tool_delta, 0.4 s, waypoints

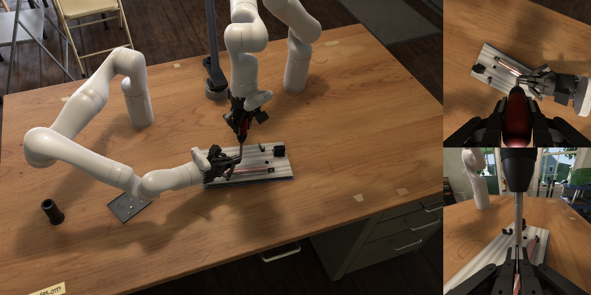R 41 1018 780, 81 27 53, 55 0 -84, 2. L 62 857 791, 1 100 -1, -80 1 -60, 32. Camera 1109, 0 77 63, 100 0 0

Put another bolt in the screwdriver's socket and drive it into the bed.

R501500500500500500499 L498501500500500500468
